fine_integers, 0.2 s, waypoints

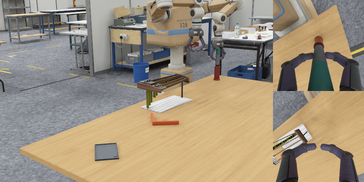R 345 -300 278, -1 0 -100, 58 81 -1, 10, tips 0 -14 130, 0 13 130. L 262 144 147, 0 0 -100, 42 91 0, 25, tips 0 23 131, 0 -19 131. Base. Camera 1461 -2154 640, -63 73 -27, 76 65 -3
34460,-29968,27822,-9536,-29806,60,981,0,-1366,13025,0,1275,13017,26191,14380,14680,6826,30616,-21,2487,0,2291,13071,0,-1856,13086,0,0,0

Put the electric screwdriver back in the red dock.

34471,-29960,27818,-9534,-29805,65,971,0,-1372,13026,0,1275,13010,26190,14412,14727,6823,30585,-2,3051,0,2691,13071,0,-2256,13086,-1,10,1
